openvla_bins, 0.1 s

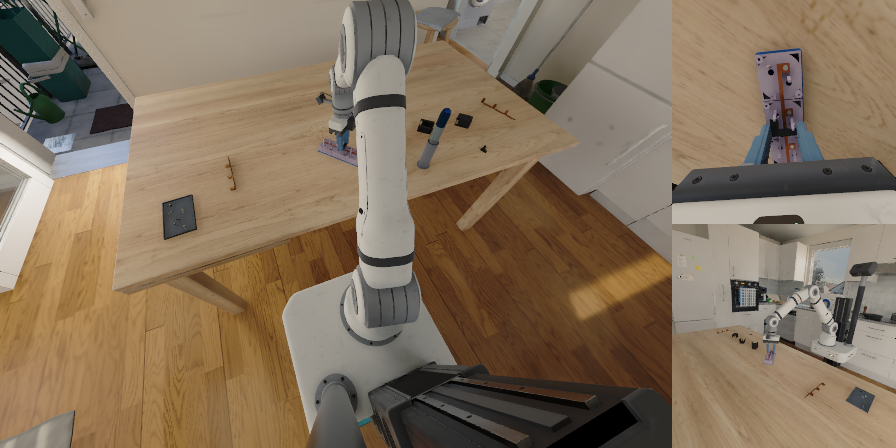R 26 -297 854, 3 53 85, 49 -75 45, 33. Base. Camera 1395, 0 -51 -86

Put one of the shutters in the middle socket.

128 129 129 128 128 128 68 128 128 128
